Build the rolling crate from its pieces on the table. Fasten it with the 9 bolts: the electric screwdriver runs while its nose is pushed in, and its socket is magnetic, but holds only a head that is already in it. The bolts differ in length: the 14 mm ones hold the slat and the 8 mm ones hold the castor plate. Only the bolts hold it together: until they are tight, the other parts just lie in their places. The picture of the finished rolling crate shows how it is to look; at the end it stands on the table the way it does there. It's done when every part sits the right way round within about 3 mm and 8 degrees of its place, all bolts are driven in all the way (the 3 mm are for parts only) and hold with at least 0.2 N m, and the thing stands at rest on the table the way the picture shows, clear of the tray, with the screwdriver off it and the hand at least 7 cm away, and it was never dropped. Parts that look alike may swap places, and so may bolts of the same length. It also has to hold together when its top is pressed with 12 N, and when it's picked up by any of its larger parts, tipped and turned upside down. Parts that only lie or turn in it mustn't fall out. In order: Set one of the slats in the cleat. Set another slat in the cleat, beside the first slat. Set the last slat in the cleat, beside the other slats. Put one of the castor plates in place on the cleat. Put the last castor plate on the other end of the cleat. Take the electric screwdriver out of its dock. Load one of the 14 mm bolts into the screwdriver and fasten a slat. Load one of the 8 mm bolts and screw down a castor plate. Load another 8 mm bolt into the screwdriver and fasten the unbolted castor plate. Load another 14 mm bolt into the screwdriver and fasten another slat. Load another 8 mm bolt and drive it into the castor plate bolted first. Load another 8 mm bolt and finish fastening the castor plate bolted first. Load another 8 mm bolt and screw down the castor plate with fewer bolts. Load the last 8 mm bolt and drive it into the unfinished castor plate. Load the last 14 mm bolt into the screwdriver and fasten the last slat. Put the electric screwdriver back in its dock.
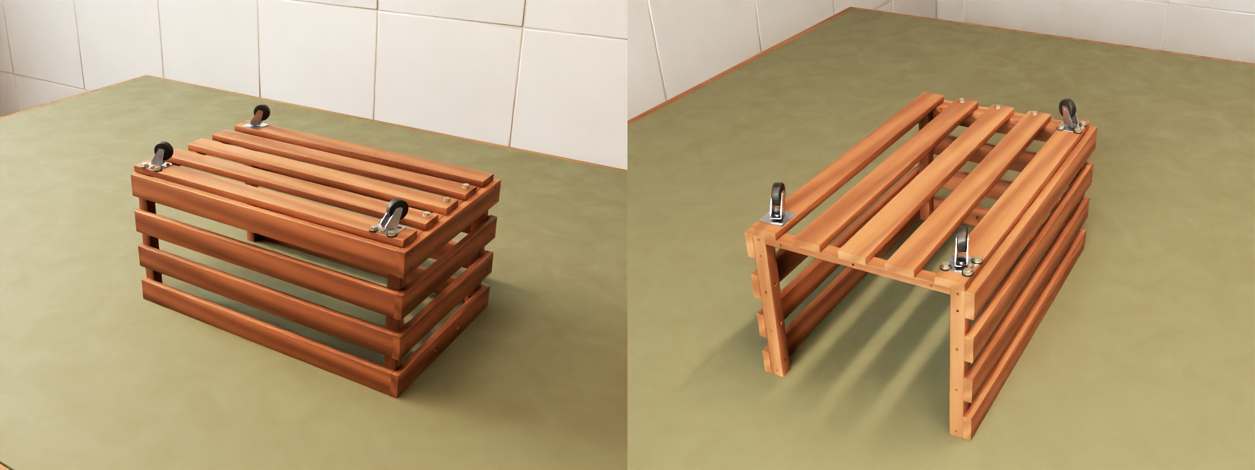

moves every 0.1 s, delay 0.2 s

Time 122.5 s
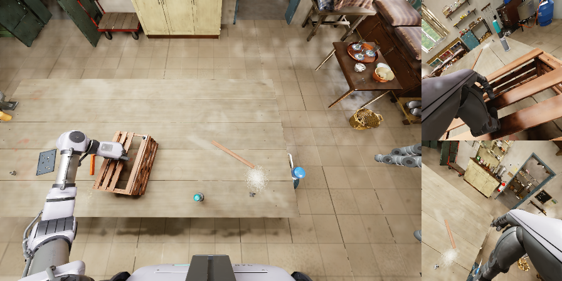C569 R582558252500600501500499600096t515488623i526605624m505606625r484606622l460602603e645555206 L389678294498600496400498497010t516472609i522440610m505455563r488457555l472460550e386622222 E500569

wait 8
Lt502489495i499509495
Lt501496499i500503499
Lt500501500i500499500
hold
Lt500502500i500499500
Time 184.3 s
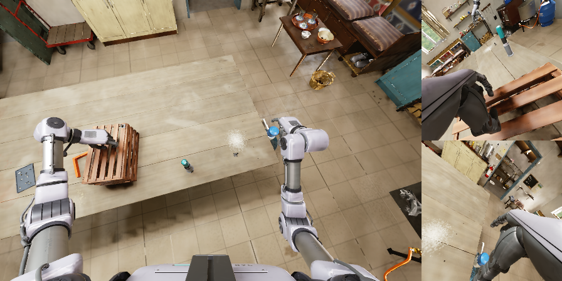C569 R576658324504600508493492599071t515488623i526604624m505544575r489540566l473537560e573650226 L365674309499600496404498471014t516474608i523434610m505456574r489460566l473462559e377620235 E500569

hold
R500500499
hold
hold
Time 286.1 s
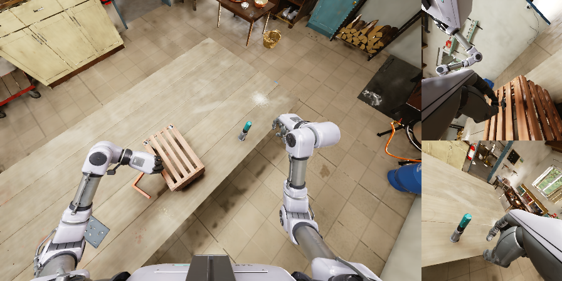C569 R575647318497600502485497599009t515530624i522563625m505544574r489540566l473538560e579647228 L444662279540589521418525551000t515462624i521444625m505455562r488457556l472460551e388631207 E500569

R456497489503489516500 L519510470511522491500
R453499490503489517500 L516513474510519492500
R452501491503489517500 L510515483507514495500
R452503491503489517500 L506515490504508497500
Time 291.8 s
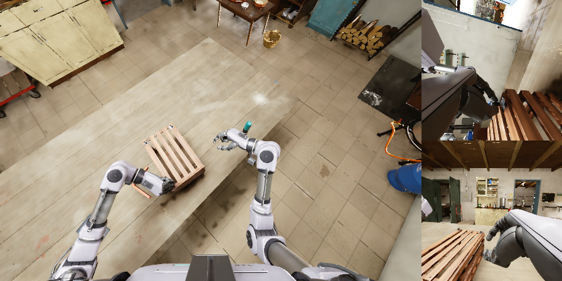C569 R509652304428569494453458578009t515530624i522563625m505544574r489540566l473538560e547652212 L455674262561574528443518580000t515462624i521444625m505455562r488457556l472460551e397637192 E500569

Lt502490497
Li499511496
Lt503490497
hold
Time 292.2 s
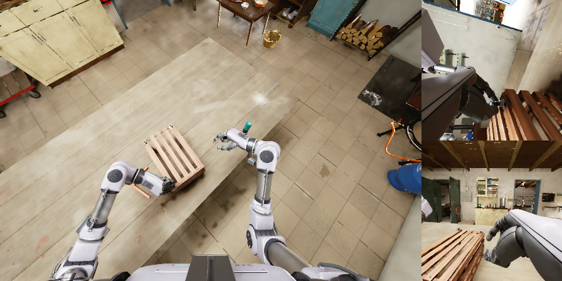C569 R509652304428569494453458578009t515530624i522563625m505544574r489540566l473538560e547652212 L455674262561574528443518580000t514462624i521444625m505455562r488457556l472460551e397637192 E500569

hold
hold
hold
hold
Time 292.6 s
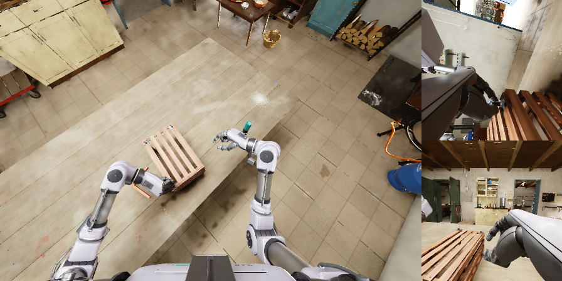C569 R509652304428569494453458578009t515530624i522563625m505544574r489540566l473538560e547652212 L455674262561574528443518580000t514462624i521444625m505455562r488457556l472460551e397637192 E500569

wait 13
Lt502492497i499508497
Lt501497499i500503499
Lt500501500i500499500
hold
Lt500501500i500499500
Lt500501500i500499500
Lt500503500i500497500
Lt501506500i501495500m500501503r500501503l500501502
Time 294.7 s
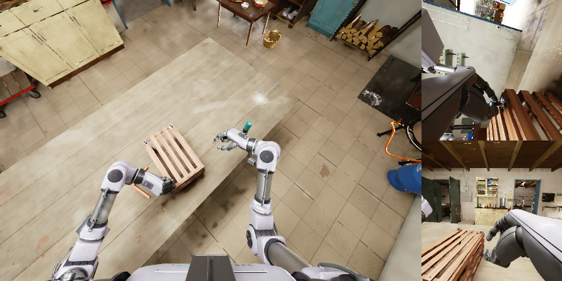C569 R509652304428569494453458578009t515530624i522563625m505544574r489540566l473538560e547652212 L455674262561574528443518580000t514464624i521442625m505455562r488457556l472460551e398637192 E500569

Lm500501506r500502506l500502505
Li500498500r500502508l501502506
Lm500500506l500501505
Lm500500506r500501504l500500504
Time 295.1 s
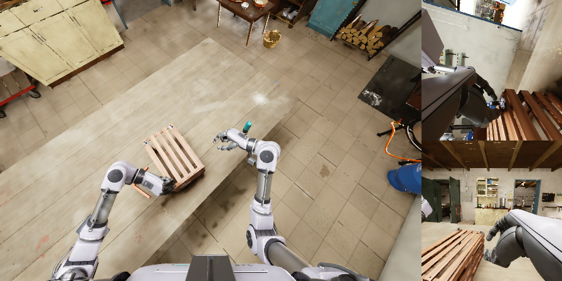C569 R509652304428569494453458578009t515530624i522563625m505544574r489540566l473538560e547652212 L455674262561574528443518580008t515469624i522437625m505456567r488459560l473462554e398637192 E500569

hold
L499498500m500500503r500500502
L498496500
L497493499
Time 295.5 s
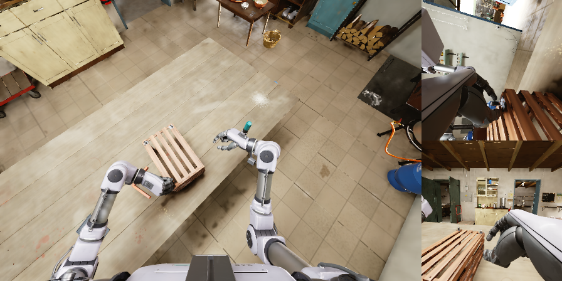C569 R509652304428569494453458578009t515530624i522563625m505544574r489540566l473538560e547652212 L455674262561574528443518580008t515470624i522437625m505456573r489460565l473462559e398637192 E500569

L497491498
L496490498
L496489498
L497490498
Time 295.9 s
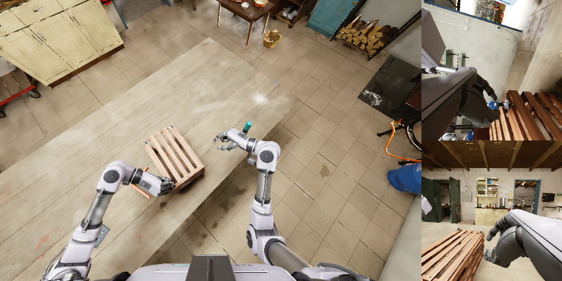C569 R509652304428569494453458578009t515530624i522563625m505544574r489540566l473538560e547652212 L454671262561574528443518580008t515470624i522437625m505456574r489460566l473462559e394635193 E500569

L498493498
L499497499
hold
L500500500
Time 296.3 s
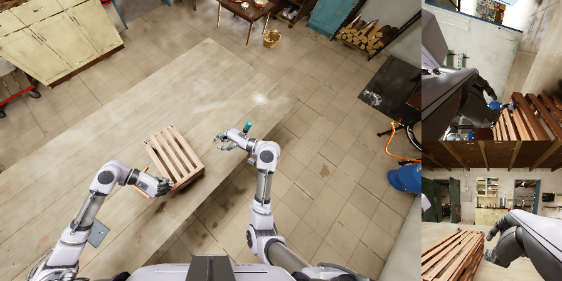C569 R509652304428569494453458578009t515530624i522563625m505544574r489540566l473538560e547652212 L452667261561574528443518580008t515470624i522437625m505456574r489460566l473462559e388630193 E500569

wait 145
Rt500499500i500501500
R504500501499500499500t500495500i500505500 L499497502500498500500
R510499503498501498500t500492500i501508500 L498494504498495500500
R520498506496502497500t500490500i501510500 L495491508496490500500
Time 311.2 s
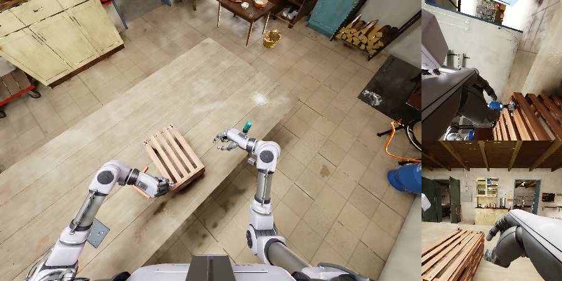C569 R509652304428569494453458578009t515529624i522563625m505544574r489540566l473538560e547652212 L452667261561574528442518580008t515470624i522437625m505456574r489460566l473462559e387629193 E500569

R530498509493502496500t500489500i501511500 L492488513494484500500
R539499511490503495500t500489500i501511500 L490487518492479500500
R546500513489504494500t500488500i501511500 L489488522490475499500
R549503513489504493500t500488500i501511500 L489490523490474499500
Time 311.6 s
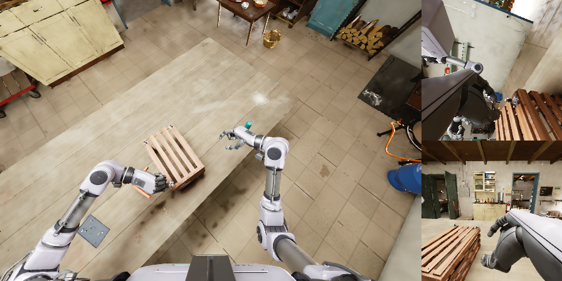C569 R519651307431572490453467582027t515518624i523576625m505544574r489540566l473538560e557652215 L449663266555577533429523566008t515470624i522437625m505456574r489460566l473462559e380622194 E500569

R551506514488504493500t500488500i501511500 L488492524490473500500
R547507513489504493500t500489500i501511500 L488493524490472500500
R542508511491504494500t500489500i501511500 L489494524490472499500
R532508508493503495500t500489499i501511500 L488494525490472499500
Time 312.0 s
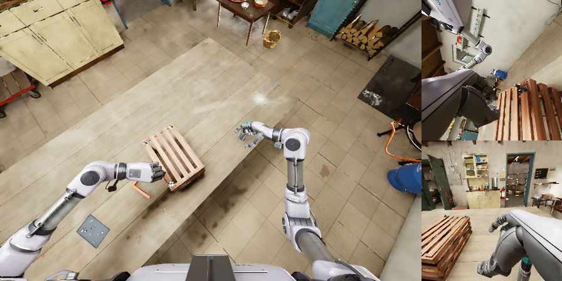C569 R541653312438576481456486589049t515503624i524590626m505544574r489540566l473538560e581648222 L444659276541582539410530531008t515470624i522437625m505456574r489460566l473462559e370608196 E500569

R521506505495502497500t500490499i501510499 L489495526490473500500
R510504503 L489495526490473500500
R504502501499500499500 L489496526490472500500
L488497526490472500500
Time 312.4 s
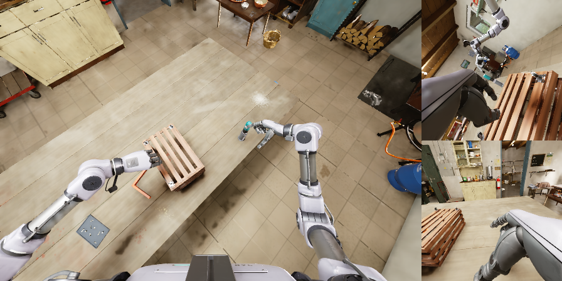C569 R553656315441577476459497591069t515490623i526604625m505544574r489540566l473538560e592643226 L438657286525589539406532488008t515470624i522437625m505456574r489460566l473462559e368603196 E500569

L488498525490473500500
L487500525490472501500
L487500525490472501500
L488501526490471501500
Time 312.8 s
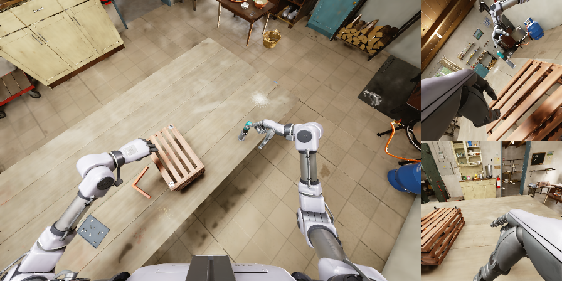C569 R553656315442578476459498591071t515488623i526605625m505544574r489540566l473538560e592642227 L433656297511594532419527448008t515470624i522437625m505456574r489460566l473462559e378620194 E500569

L487501526489471501500
L488501527489472501500
L487502527489473501500
L489503525490474501500
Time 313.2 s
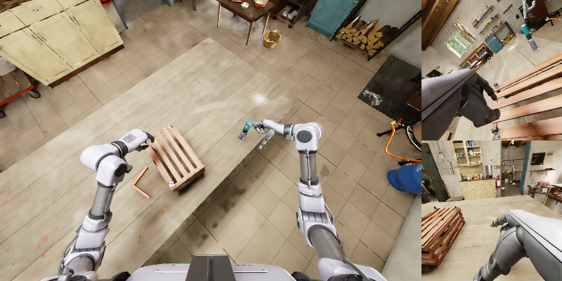C569 R553656315442578476459498591071t515488623i526605625m505544574r489540566l473538560e592642227 L427656307501598519448516416008t515470624i522437625m505456574r489460566l473462559e400640202 E500569

L490503522491477501500
L492503517492482501500
L494502511494488501500
L497501505497493501500
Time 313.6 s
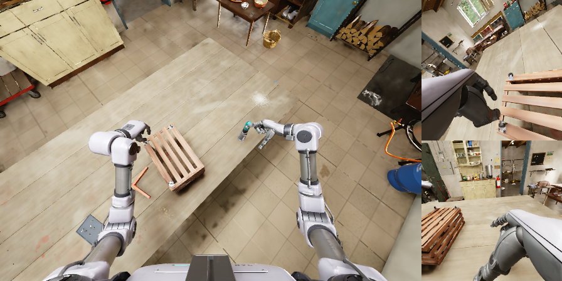C569 R553656315442578476459498591071t515488623i526605625m505544574r489540566l473538560e592642227 L422657317497600504480504402008t515470624i522437625m505456574r489460566l473462559e419648219 E500569

hold
hold
hold
hold
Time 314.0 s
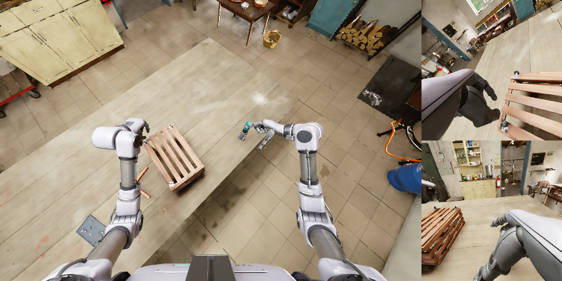C569 R553656315442578476459498591071t515488623i526605625m505544574r489540566l473538560e592642227 L421658319496600500489500401008t515470624i522437625m505456574r489460566l473462559e424648225 E500569

hold
B500500501
B500497509
B499492525
B499487543
B499483555
